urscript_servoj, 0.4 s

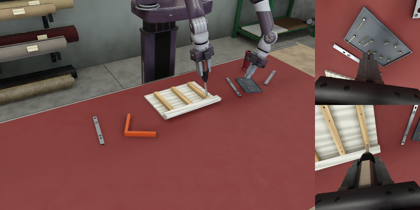R joints -1 49 18 81 24 32 -20, 524 -135 939, 4 22 -97, -1 97 22, 33. L joints 10 63 38 47 28 44 -113, 500 190 817, -8 -35 -93, 98 13 -13, 2. Torso joints 805. Base. Camera 1405 -869 1543, -71 40 -58, 48 88 1
servoj([-0.0105, 0.8481, 0.3062, 1.4176, 0.4232, 0.5645, -0.3541]) # right
rq_move(165) # right
servoj([0.1708, 1.0963, 0.6670, 0.8165, 0.4920, 0.7670, -1.9755]) # left
rq_move(250) # left
set_torso([0.805])
set_base([0.000, 0.000, 0.0000])

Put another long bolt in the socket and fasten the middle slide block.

servoj([0.0782, 0.8423, 0.3515, 1.4086, 0.6153, 0.5941, -0.6017]) # right
rq_move(192) # right
servoj([0.1236, 1.0007, 0.7089, 0.9646, 0.6783, 0.6619, -1.4410]) # left
rq_move(246) # left
set_base([0.000, 0.000, 0.0004])
